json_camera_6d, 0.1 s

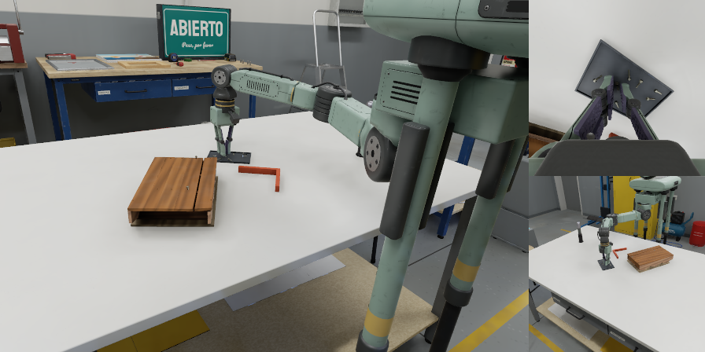R -137 -92 1263, -5 91 40, 85 -17 50, 11. Base. Camera 460, 5 -91 -40
{"arm": {"position": [-0.137, -0.092, 1.263], "rotation": [-0.529, -0.365, 0.766, 0.847, -0.173, 0.503], "gripper": 0.011}, "base": [0.000, 0.000, 0.000]}

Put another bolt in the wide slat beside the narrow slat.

{"arm": {"position": [-0.137, -0.091, 1.263], "rotation": [-0.533, -0.364, 0.764, 0.845, -0.174, 0.506], "gripper": 0.011}, "base": [0.000, 0.000, 0.000]}
